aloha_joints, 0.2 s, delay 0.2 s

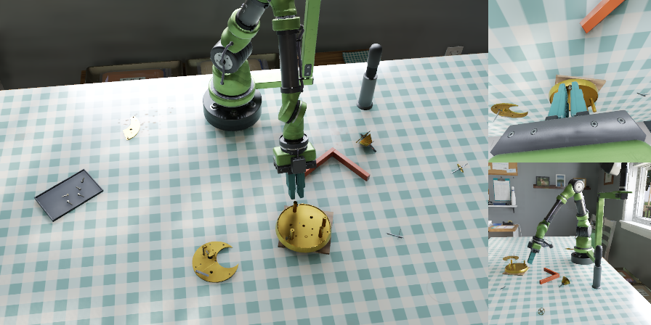R joints -56 20 -37 131 23 15 -12, 359 123 815, 36 4 -93, -9 100 0, 11. Camera 1229 -98 1974, -64 7 -76, 11 99 0
[-0.972, 0.350, -0.643, 2.294, 0.407, 0.262, -0.207, 0.12]

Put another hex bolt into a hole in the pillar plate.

[-0.992, 0.327, -0.658, 2.297, 0.329, 0.279, -0.140, 0.12]
